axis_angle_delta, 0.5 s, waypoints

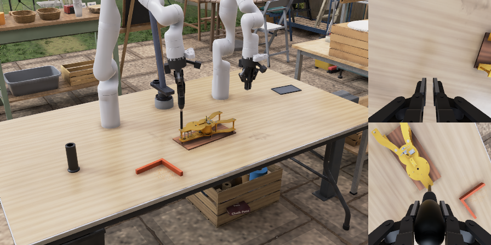R 415 -142 259, 6 10 -99, 87 -50 0, 34. L 338 286 171, 0 0 -100, 20 -98 0, 11. Camera 1775 -952 876, -77 47 -44, 52 85 -1

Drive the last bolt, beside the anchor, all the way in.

right position: 0.0 0.0 -0.2; rotation: 0.99 -0.12 0.09 0.1; gripper: 2.4
